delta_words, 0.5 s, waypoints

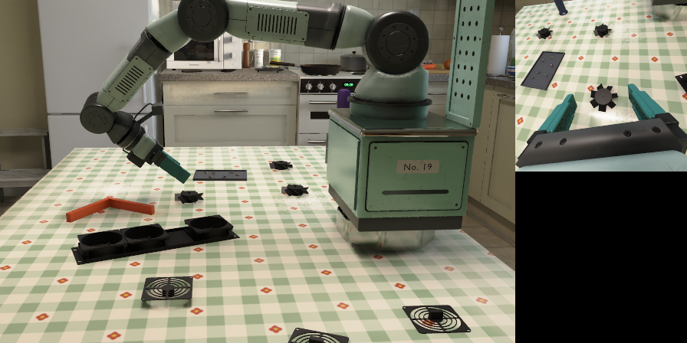R -184 323 1233, 71 65 27, 36 0 -93, 94. Camera 400, 0 25 97, 100 -1 0

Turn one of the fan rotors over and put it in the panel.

R right 13 down 44 away 5 ccw 1 close 3
